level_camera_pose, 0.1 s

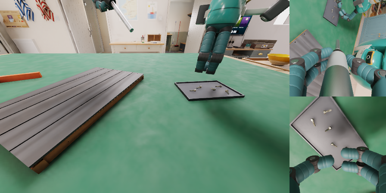R 153 83 246, -2 100 -3, -49 -3 -87, 10, tips 0 -14 129, 12 13 130, -12 13 130. L -95 -83 339, 56 65 -51, 24 -72 -65, 19, tips 0 20 145, 12 -16 147, -12 -17 146. Base. Camera 136, 0 54 84, 100 0 0
R538521312498600497451497413010t500500500i500500500m500500500 L476479335556565449524428435019t500500500i500500500m500500500 B500500500

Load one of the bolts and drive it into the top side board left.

R538521311498600497451497413010i500501501 L476479335556565449524428435004t500472487i500521492m500526487
